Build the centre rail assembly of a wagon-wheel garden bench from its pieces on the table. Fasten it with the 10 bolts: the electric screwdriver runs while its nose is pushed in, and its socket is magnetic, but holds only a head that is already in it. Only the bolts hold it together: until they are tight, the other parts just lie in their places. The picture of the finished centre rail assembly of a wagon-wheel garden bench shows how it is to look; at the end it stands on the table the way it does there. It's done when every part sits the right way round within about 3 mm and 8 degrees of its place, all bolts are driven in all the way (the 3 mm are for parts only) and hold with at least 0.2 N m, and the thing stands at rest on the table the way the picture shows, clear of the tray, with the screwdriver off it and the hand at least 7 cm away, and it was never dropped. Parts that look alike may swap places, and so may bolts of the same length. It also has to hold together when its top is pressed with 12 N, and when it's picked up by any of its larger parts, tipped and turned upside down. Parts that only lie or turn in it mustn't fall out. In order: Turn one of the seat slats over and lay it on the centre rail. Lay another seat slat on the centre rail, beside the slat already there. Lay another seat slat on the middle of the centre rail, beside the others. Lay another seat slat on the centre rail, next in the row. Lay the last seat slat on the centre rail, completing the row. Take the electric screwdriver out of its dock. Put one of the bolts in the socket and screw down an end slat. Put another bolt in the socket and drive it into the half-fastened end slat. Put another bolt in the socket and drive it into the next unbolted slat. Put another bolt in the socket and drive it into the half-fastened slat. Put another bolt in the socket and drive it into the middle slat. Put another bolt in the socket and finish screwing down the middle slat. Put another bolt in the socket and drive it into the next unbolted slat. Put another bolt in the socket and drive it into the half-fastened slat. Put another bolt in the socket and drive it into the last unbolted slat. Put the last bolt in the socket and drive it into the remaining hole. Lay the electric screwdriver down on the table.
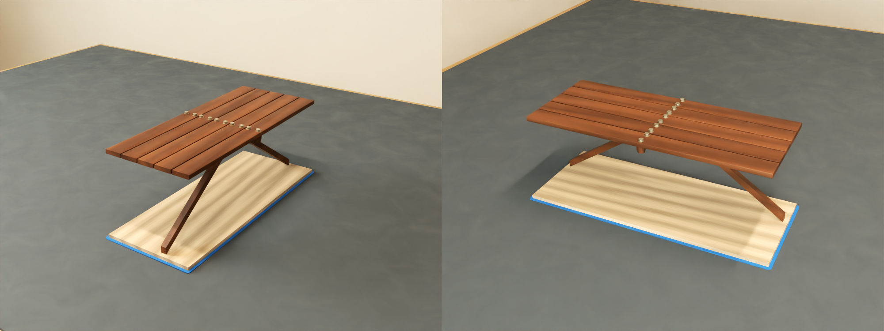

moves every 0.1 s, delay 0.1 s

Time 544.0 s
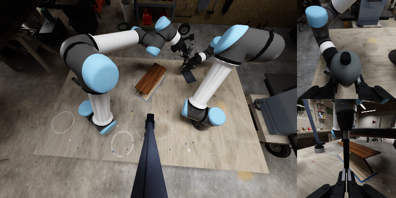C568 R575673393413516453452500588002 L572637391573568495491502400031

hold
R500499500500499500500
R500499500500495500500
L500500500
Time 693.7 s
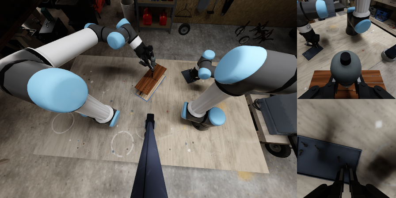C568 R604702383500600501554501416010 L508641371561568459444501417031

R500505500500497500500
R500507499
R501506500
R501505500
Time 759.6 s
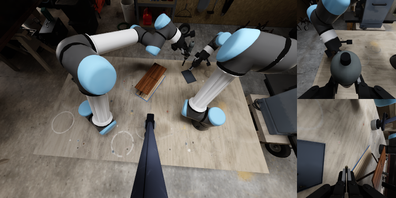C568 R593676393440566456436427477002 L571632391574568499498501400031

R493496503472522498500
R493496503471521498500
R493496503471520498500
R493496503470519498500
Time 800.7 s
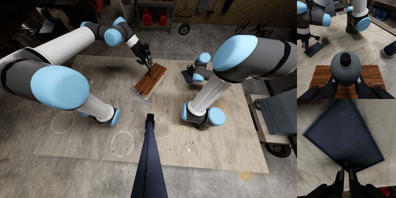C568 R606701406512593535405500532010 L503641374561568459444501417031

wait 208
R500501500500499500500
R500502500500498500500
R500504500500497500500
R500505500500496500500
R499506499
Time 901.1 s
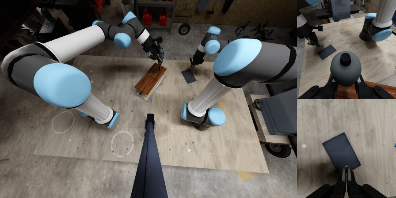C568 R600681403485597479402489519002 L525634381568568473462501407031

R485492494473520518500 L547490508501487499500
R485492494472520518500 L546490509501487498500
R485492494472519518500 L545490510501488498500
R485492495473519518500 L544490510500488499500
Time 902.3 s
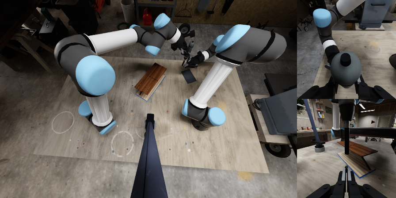C568 R579672395411516457456500590002 L571631391574567499498502400031

R488503494 L501501501
R495502497
R498501499
hold
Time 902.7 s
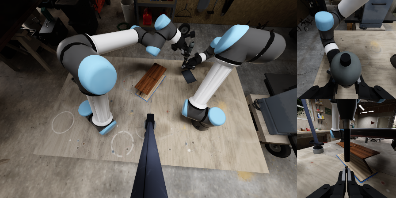C568 R574673393411515457456500590002 L572632391574567500498502400031

hold
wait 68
L500502499
L499505498
L499507498
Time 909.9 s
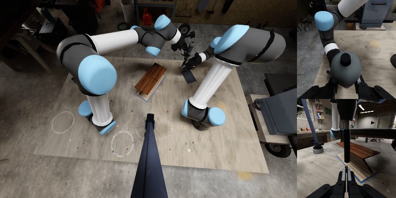C568 R574673393411515457456500590002 L572633391574567500498502400031

L500506499
L500505500
L500503500
L500502500
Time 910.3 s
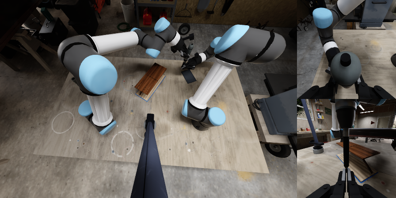C568 R574673393411515457456500590002 L572636391574567500498502400031

L500502500
R500499500500505500500
R500499499500510500500
R501499499500506500500
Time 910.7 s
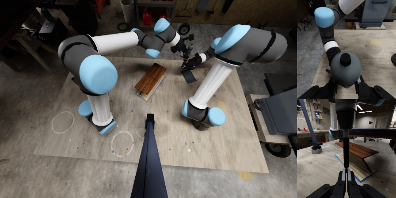C568 R574673393408515463462500593002 L571636391574567499498502400031

R501499500500498500500
R500499500500496500500
R500500500500498500500 L500500500
R500500501
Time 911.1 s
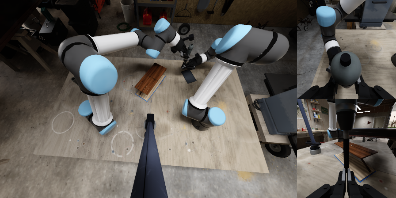C568 R574673393409516461460500592002 L572636391574567500498502400031

hold
R500499500
hold
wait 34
R500500500500500500514
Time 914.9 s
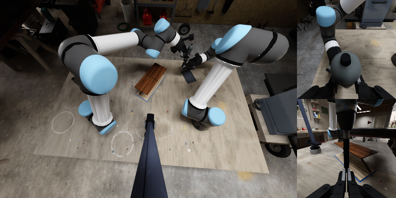C568 R574673393409516461460500592002 L572636391574567500498502400031

R500500500500500500504
hold
hold
R501500500 L500498500
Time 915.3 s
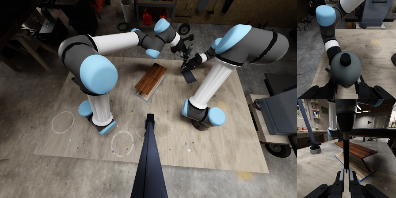C568 R574673393409516461460500592010 L572637391574567500498502400031

R504499502 L500494500
R509498504 L498491500
R515497506 L490491499500502500500
R515496509500499500500 L482494497500504500500
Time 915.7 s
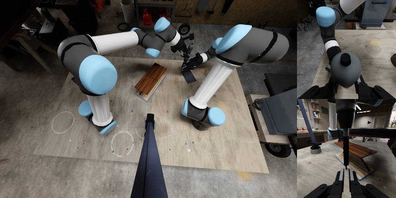C568 R577672394409516461460500592010 L571634391574567499497502400031

R505493514502496498500 L474496496500506500500
R491490518503492496500 L467499494499508501500
R474488520504489494500 L460499493499509500500
R463488520505487494500 L455500493499510500500
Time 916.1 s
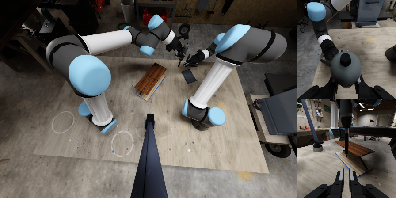C568 R577669401414521455453499588010 L559633389574567492488502401031

R457487520506486494500 L452500492499511501500
R455487520506486494500 L450499492499512501500
R456486520506487493500 L451499492500512501500
R456487520506487493500 L450500492499512501500
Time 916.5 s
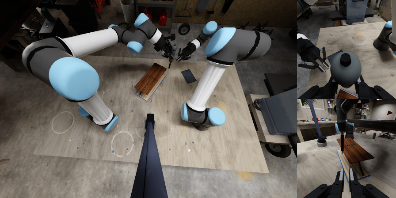C568 R559663410428534440435497576010 L538633385572567481473502404031

R458487520505488494500 L451500492499512501500
R459488519505488494500 L450499492499513501500
R463490516504489495500 L451499492499512501500
R469495510503491496500 L455499492499511502500
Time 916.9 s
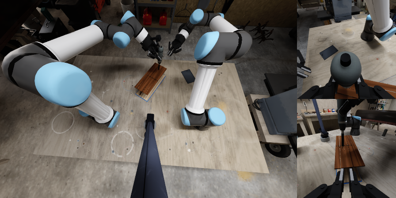C568 R541657418444546431422499562010 L516633382568567469457502410031

R476502501502494498500 L459500493499510501500
R484508493 L466502494499509501500
R490510491500500500500 L478509496499506501500
R494506492 L488514498500504501500
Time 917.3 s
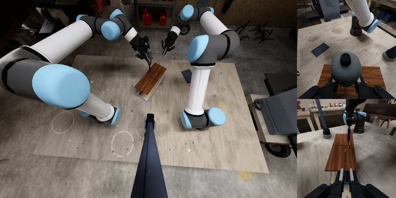C568 R531659418451549428417500556010 L500634379563567461446501416031

R498503496 L495514500
L499509501
L500505500
hold
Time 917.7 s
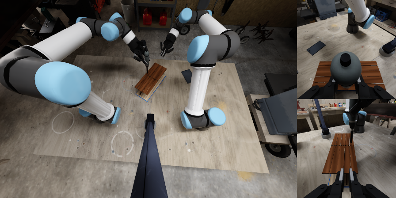C568 R530660416451550428417500556010 L498640379561568459444501417031

hold
hold
hold
hold
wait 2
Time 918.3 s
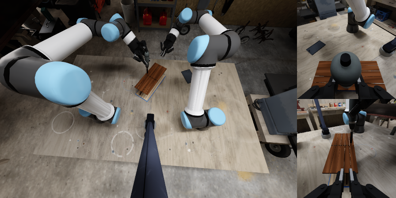C568 R531660416451550428417500556010 L498640379561568459444501417031

hold
hold
hold
hold
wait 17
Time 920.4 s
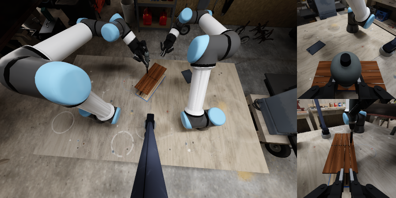C568 R531660416451550428417500556010 L498640379561568459444501417031

hold
hold
hold
hold
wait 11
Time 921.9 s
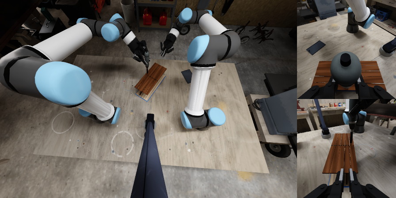C568 R531660416451550428417500556010 L498640379561568459444501417031

hold
hold
hold
hold
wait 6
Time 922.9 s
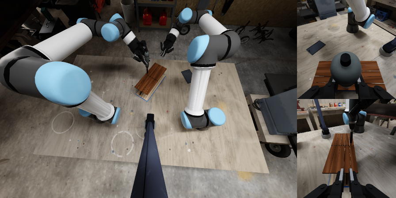C568 R531660416451550428417500556010 L498640379561568459444501417031

hold
hold
hold
hold
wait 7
